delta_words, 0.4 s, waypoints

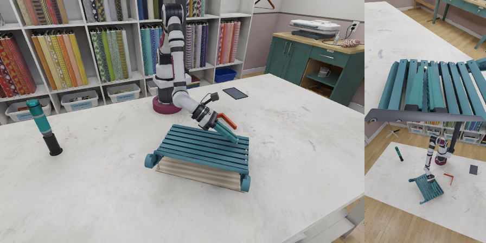R 189 445 546, 80 51 -33, -35 -5 -93, 6. Camera 564, 0 56 83, 100 0 0

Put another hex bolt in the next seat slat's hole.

R right 6 up 1 near 2 close 6
